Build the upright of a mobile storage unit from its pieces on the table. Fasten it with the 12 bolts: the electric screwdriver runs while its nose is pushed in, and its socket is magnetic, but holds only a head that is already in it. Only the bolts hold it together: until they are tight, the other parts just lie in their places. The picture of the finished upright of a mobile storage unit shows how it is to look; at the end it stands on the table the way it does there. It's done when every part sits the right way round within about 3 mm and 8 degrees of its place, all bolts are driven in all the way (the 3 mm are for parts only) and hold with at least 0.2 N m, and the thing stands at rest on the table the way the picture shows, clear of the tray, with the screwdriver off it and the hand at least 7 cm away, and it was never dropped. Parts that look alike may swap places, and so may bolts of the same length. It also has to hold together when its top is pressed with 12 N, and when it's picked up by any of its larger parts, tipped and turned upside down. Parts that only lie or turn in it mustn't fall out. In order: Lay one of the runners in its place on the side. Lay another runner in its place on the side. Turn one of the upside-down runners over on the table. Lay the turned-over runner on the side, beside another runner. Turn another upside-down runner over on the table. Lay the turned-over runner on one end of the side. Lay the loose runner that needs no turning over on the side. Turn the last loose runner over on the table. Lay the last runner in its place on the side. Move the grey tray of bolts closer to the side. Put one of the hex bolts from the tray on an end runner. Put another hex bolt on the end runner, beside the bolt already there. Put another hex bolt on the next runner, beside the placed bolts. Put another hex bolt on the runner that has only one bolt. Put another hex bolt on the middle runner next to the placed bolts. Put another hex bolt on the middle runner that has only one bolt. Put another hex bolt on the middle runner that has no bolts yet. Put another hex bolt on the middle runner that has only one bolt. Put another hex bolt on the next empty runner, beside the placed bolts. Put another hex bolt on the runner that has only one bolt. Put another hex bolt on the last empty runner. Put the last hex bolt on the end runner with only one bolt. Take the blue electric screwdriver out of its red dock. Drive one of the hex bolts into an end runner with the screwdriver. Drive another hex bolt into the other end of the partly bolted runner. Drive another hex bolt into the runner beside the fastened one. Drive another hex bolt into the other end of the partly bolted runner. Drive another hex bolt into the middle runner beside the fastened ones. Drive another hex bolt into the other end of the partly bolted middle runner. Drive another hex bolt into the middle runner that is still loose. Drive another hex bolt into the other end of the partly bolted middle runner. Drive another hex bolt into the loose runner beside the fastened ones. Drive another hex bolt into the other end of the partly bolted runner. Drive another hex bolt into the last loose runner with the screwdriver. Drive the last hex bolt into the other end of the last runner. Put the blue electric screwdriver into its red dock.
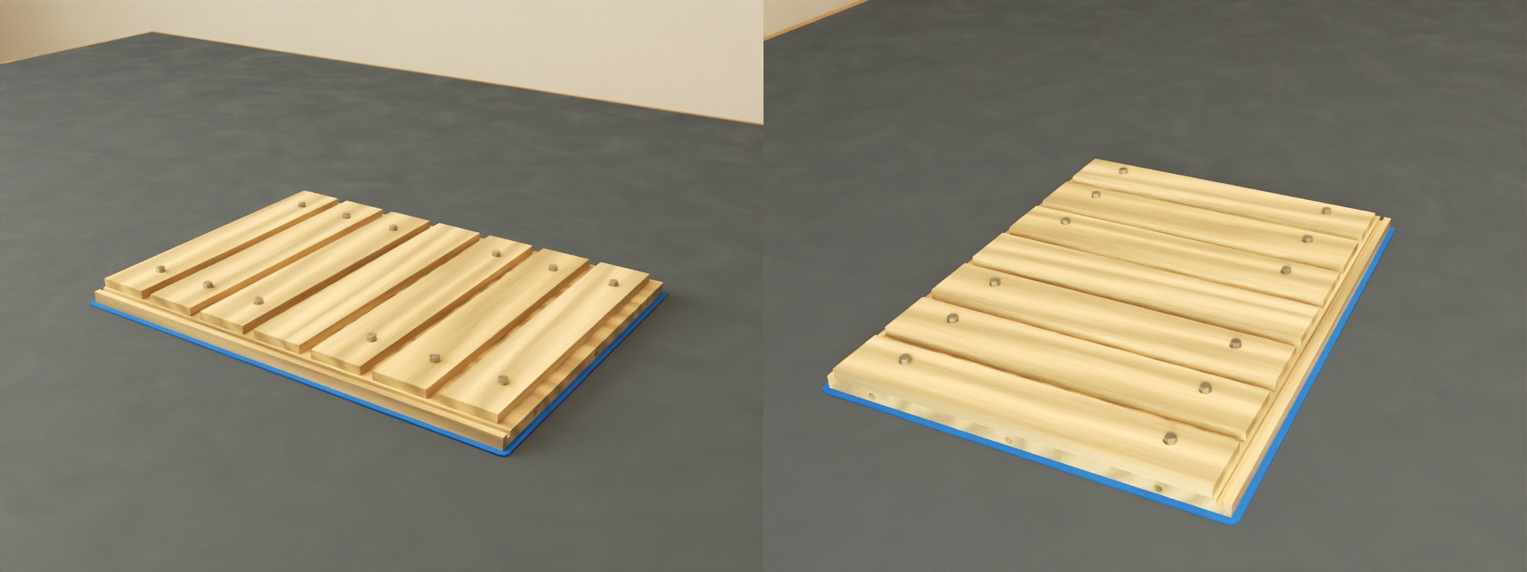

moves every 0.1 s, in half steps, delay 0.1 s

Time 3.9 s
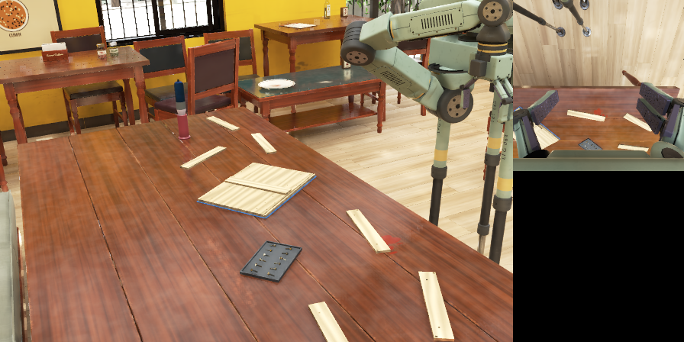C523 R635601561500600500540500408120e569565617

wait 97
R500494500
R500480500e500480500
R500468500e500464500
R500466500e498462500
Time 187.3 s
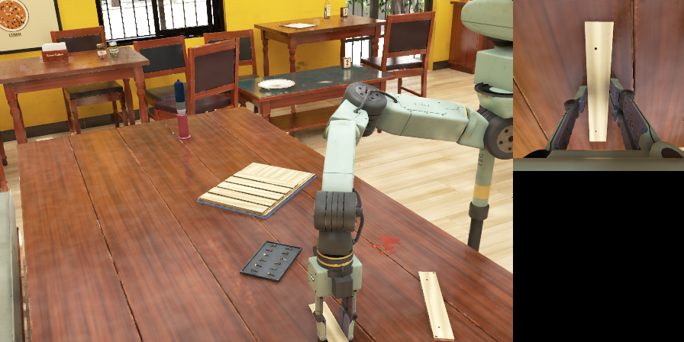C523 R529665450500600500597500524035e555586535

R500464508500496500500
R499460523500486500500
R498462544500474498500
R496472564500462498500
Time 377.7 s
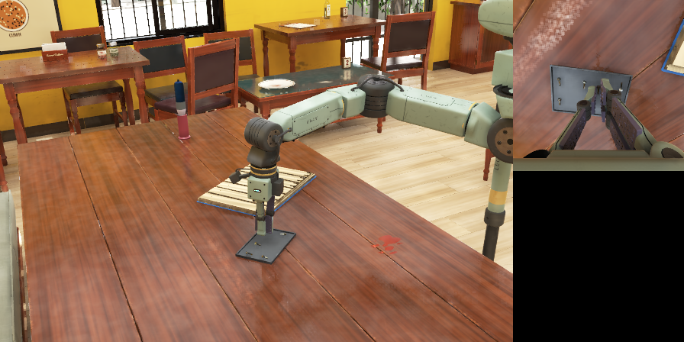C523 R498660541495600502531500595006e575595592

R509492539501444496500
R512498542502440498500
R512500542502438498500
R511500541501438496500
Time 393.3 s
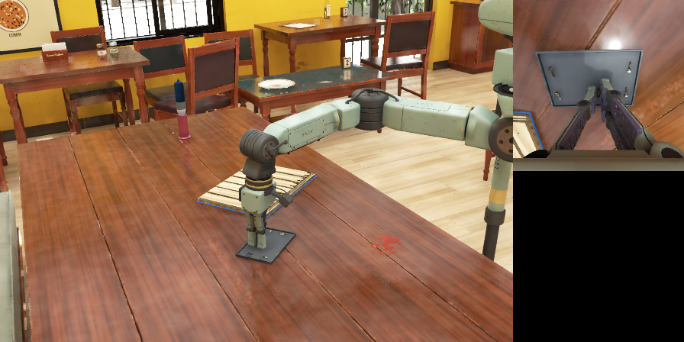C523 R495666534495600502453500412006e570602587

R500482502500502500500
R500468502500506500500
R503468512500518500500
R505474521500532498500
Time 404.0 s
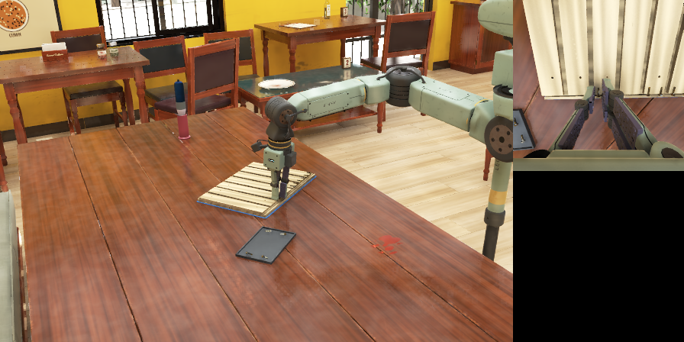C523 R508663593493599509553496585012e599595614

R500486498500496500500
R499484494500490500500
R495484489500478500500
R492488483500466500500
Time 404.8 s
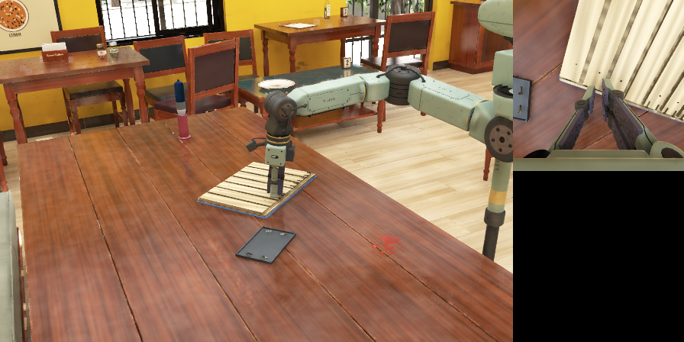C523 R506658587490599505514496599012e598594613

R489500472500438500500
R490500474498440500500
R490500474498440500500
R491502471500438498500
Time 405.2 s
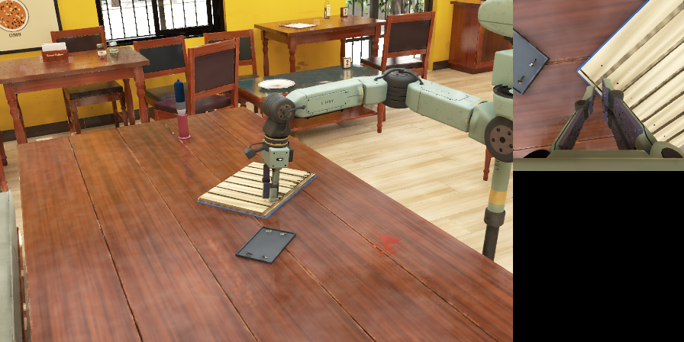C523 R503658580489599499463497593012e595596612

R491502471500438498500
R491500471498440500500
R493500471498438500500
R493500471500440500500
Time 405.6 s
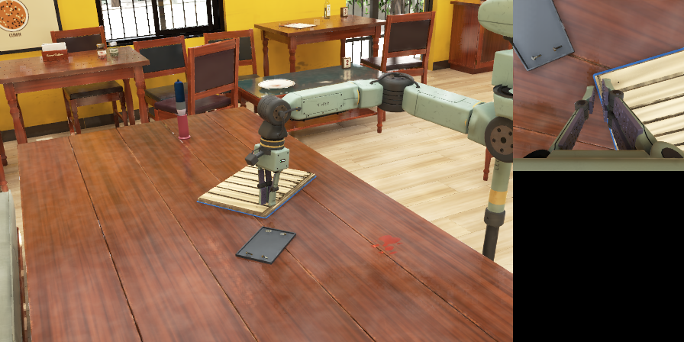C523 R502658574491599494424498566012e592599610

R491502471500440500500
R489502472500440500500
R492502473500440498500
R492500475500440498500
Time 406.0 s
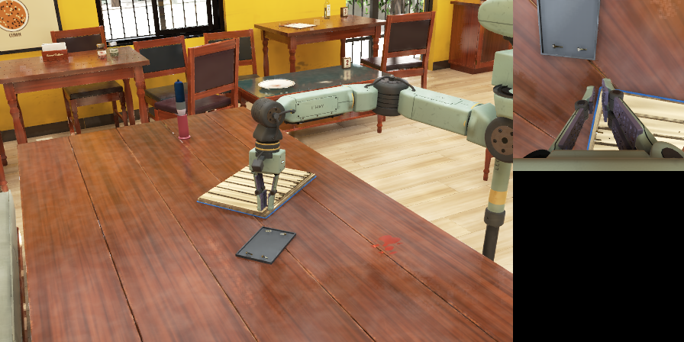C523 R500659568496599491403498525012e587600606

R492500473500440500500
R492500473500440500500
R492500473500440500500
R490500474500438500500
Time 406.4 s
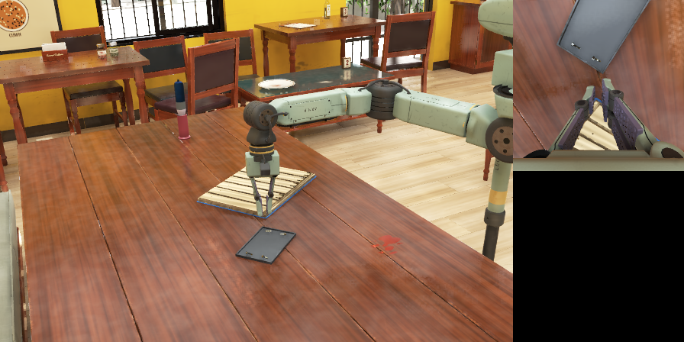C523 R498659562501599490402498479012e582601601

R490500474500440498500
R492502473500442498500
R492504475500444500500
R493508479502452500500
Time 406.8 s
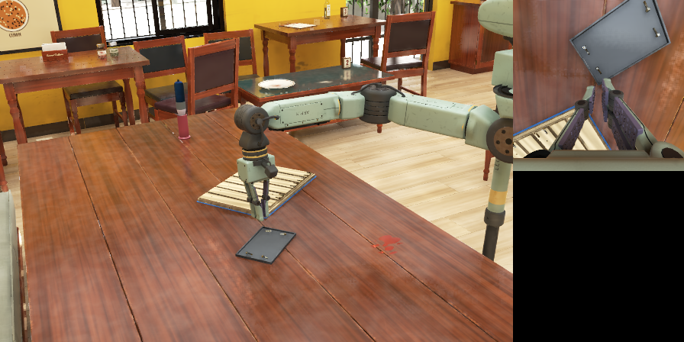C523 R496659556506599491420499439012e576602595

R494510481502462500500
R495512487500474500500
R499510494500486500500
R500508498
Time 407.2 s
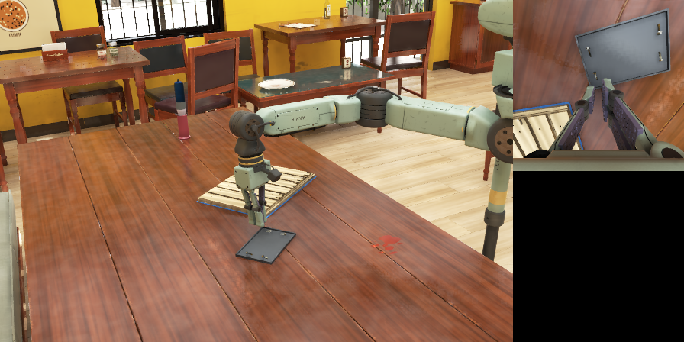C523 R495661553508599493435500424012e574603592

hold
hold
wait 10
R502500500
R507500496
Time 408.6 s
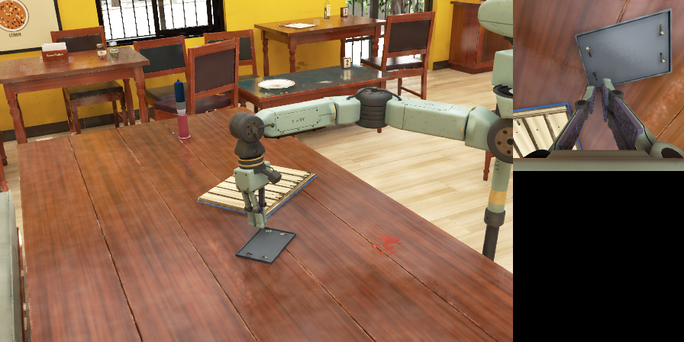C523 R495662553508599493435500424012e574603592

R515500493
R522502489
R526502488
R526504486
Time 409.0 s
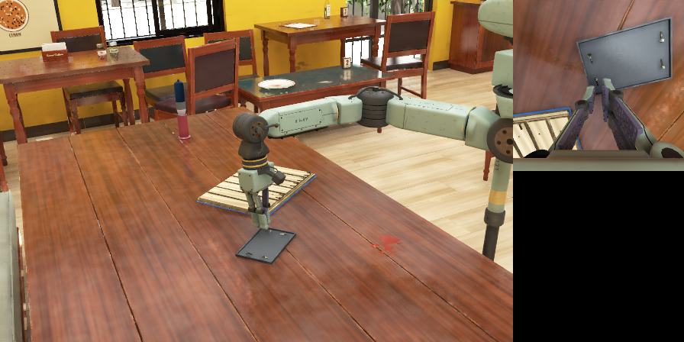C523 R499662551508599493435500424012e576603595

R522504487
R512506491
R503506497
R500508500
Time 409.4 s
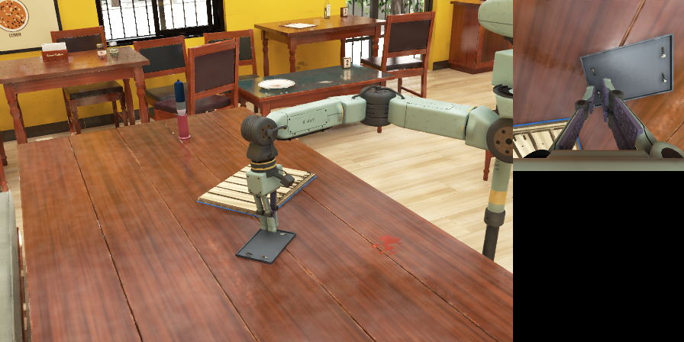C523 R502663549508599493435500424012e577604596

R500508498
R499506494
R498506492
R496504493
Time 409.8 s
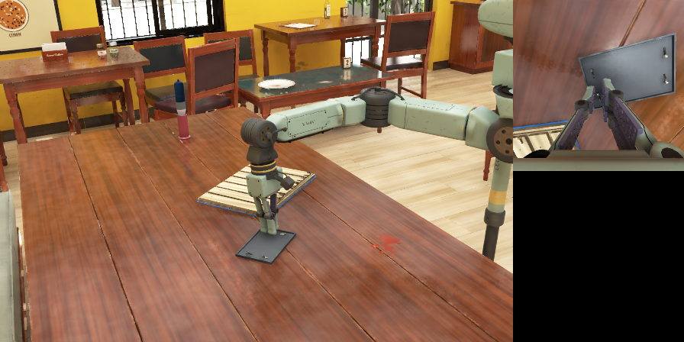C523 R502665548508599493435500424012e577604596

R497502495
R500504498
hold
R500504502
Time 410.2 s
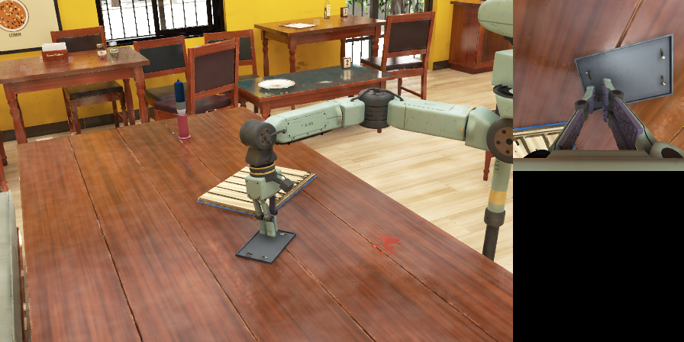C523 R502665547508599493435500424012e576605595

hold
R500504502500500500500
hold
R500502502500500500489
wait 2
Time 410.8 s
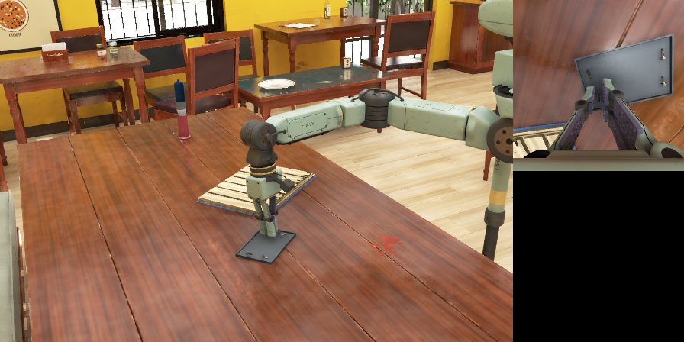C523 R502665547507599493435499424012e577605596

hold
hold
hold
R500502500
hold
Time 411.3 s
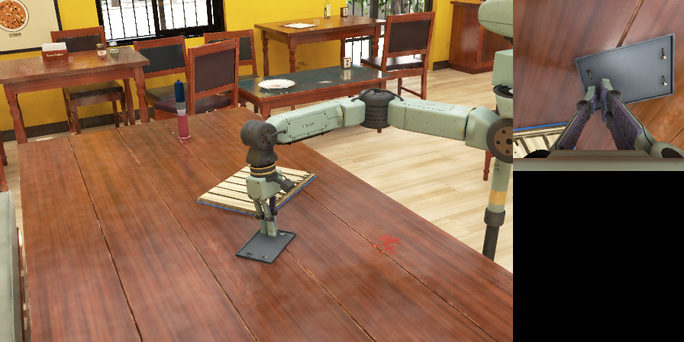C523 R502665548507599493435500424007e577605596

hold
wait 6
R500498500
R500494500
R499482504
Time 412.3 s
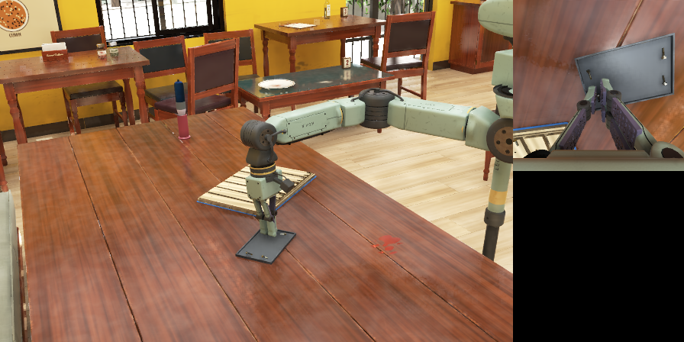C523 R502665548507599493435500424006e577604596

R500470510
R503468530502496502500
R508474552505492505500
R515484575508490506500
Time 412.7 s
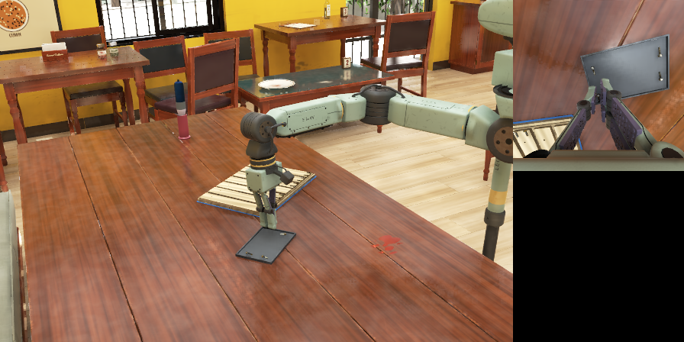C523 R502660552507600495437500423006e579601599

R518492590510490506500
R518496596510490506500
R516498597510488506500
R516504587508490506500
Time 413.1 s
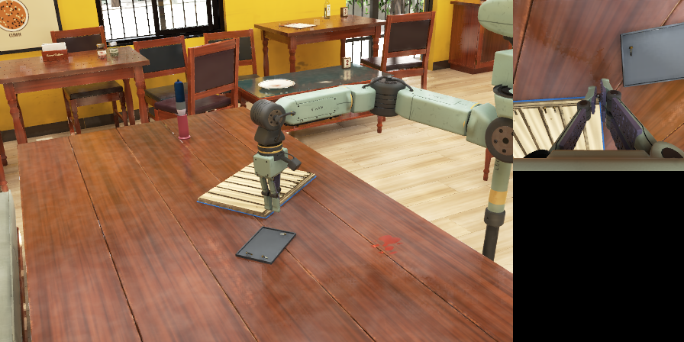C523 R506658572501600501443502418006e589599608

R513508575507492505500
R510508551505494503500e525508519
R506510527
R502508510
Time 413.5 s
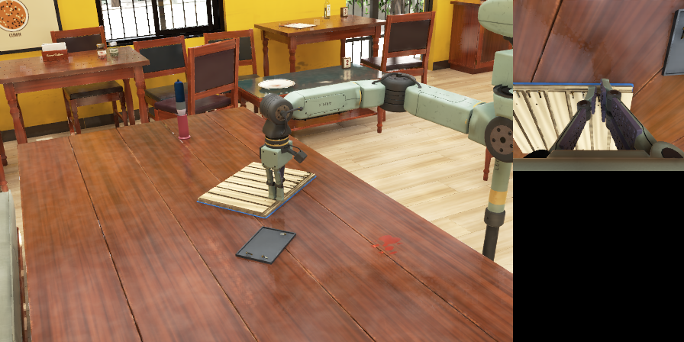C523 R508659585498600505447503415006e595599612

R500502502502500500500
hold
hold
hold
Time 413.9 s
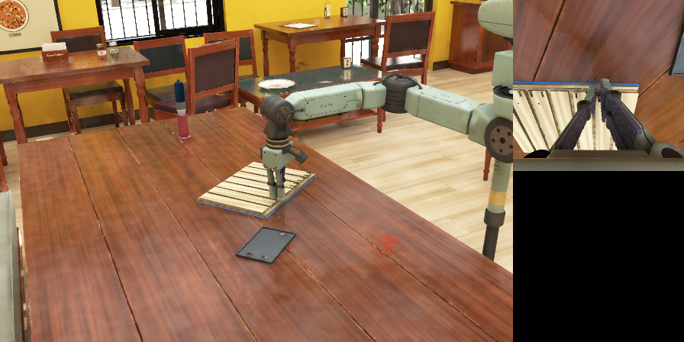C523 R509660586498600506448504415006e595600613

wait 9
R500504500
R500510500
R500512500
R498510500
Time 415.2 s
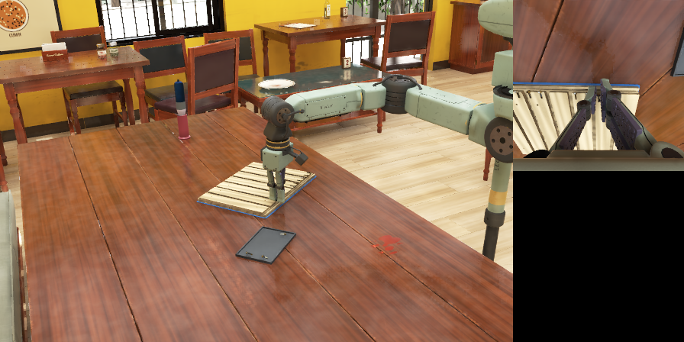C523 R509662586498600506448504415006e595601613

R498506500
R498504500
R498504500
R498502502
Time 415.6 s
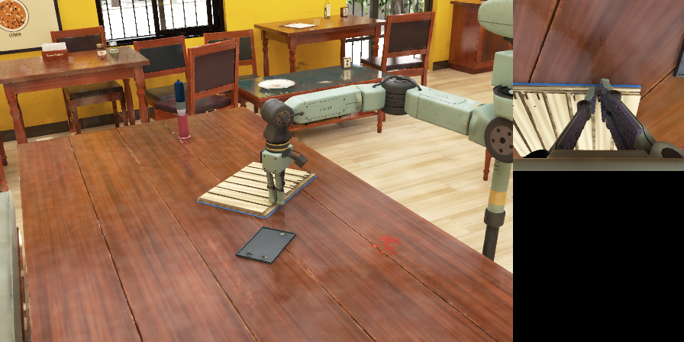C523 R508663586498600506447504415006e595601612

R498502502
hold
R496502501
hold
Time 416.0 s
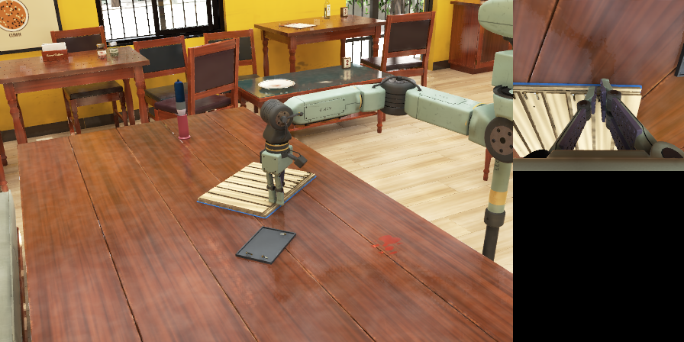C523 R508663586498600506448504415006e595601612

R497500503
hold
hold
hold
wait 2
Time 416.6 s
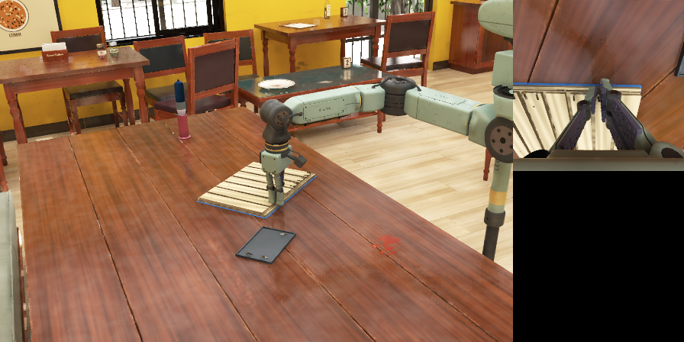C523 R508663586499600506448504415006e595601612

R498500500
R500500500500500502514
R500500500500500502505
hold
hold
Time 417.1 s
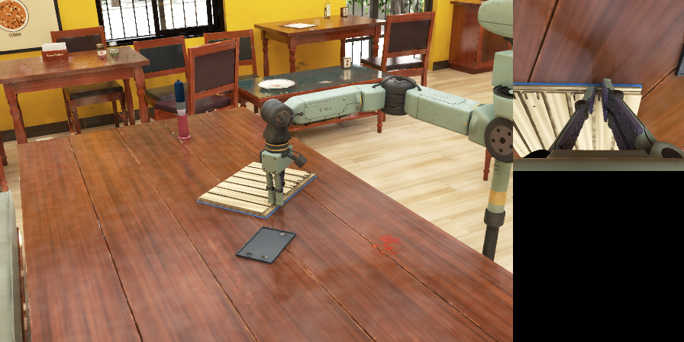C523 R508663587498600506447504415015e595601613

hold
hold
hold
hold
